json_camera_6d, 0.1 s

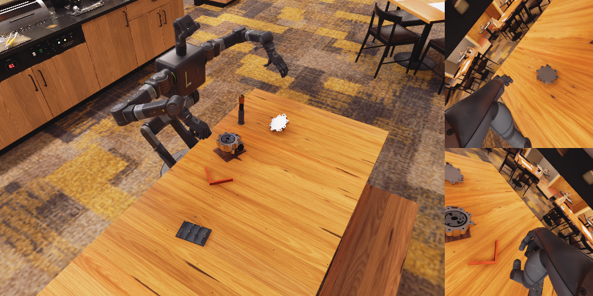R -107 -49 1655, 2 74 67, 97 14 -18, 11, tips 17 29 106, 17 65 108, 6 44 74, -10 40 66, -21 39 60. L 329 -485 2142, 3 70 72, -62 -54 56, 96, tips 15 36 106, 21 -130 107, 4 -130 108, -12 -131 104, -31 -125 83. Base. Camera 1383, -2 -74 -67
{"right": {"position": [-0.107, -0.049, 1.655], "rotation": [0.234, -0.657, 0.717, 0.972, 0.145, -0.184], "gripper": 0.011, "thumb": [0.017, 0.029, 0.106], "index": [0.017, 0.065, 0.108], "middle": [0.006, 0.044, 0.074], "ring": [-0.010, 0.040, 0.066], "little": [-0.021, 0.039, 0.060]}, "left": {"position": [0.329, -0.485, 2.142], "rotation": [-0.780, 0.465, -0.418, -0.624, -0.545, 0.560], "gripper": 0.096, "thumb": [0.015, 0.036, 0.106], "index": [0.021, -0.130, 0.107], "middle": [0.004, -0.130, 0.108], "ring": [-0.012, -0.131, 0.104], "little": [-0.031, -0.125, 0.083]}, "base": [0.000, 0.000, 0.000]}

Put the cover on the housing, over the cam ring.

{"right": {"position": [-0.106, -0.048, 1.655], "rotation": [0.234, -0.657, 0.717, 0.972, 0.145, -0.184], "gripper": 0.011, "thumb": [0.017, 0.029, 0.106], "index": [0.017, 0.065, 0.108], "middle": [0.006, 0.044, 0.074], "ring": [-0.010, 0.040, 0.066], "little": [-0.021, 0.039, 0.059]}, "left": {"position": [0.330, -0.435, 2.136], "rotation": [-0.740, 0.560, -0.372, -0.669, -0.557, 0.493], "gripper": 0.096, "thumb": [0.015, 0.034, 0.108], "index": [0.021, -0.129, 0.108], "middle": [0.004, -0.129, 0.109], "ring": [-0.012, -0.129, 0.106], "little": [-0.030, -0.124, 0.085]}, "base": [0.000, 0.000, 0.000]}
